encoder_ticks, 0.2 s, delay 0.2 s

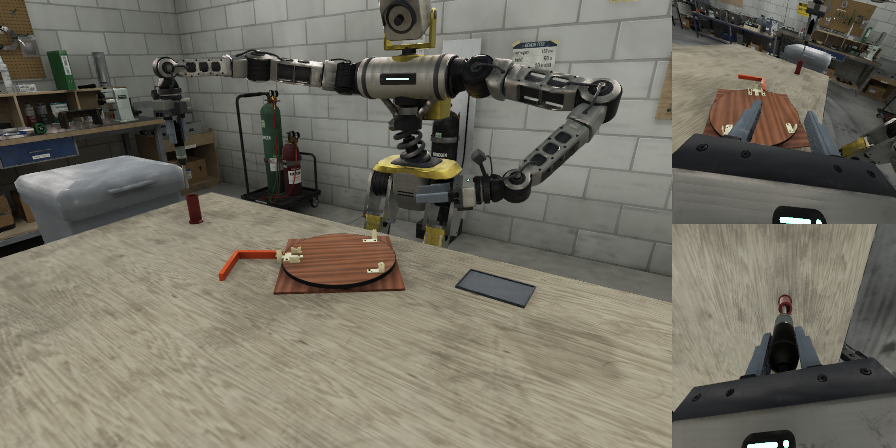R joints 107 55 -117 38 -74 91 -120, 495 -570 281, 0 0 -100, -98 -18 0, 31. L joints 33 80 -72 107 3 44 -130, 367 205 180, 31 -94 -15, -95 -31 0, 60. Torso joints 441. Base. Camera 1239 579 481, -75 -55 -37, -58 81 -4
3271,2673,721,2478,1202,3080,686,31,2422,2957,1224,3265,2077,2551,567,60,441,0,0,2048

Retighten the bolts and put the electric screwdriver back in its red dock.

3249,2711,700,2572,1210,3016,736,21,2420,2954,1223,3260,2078,2553,563,60,443,0,0,2048
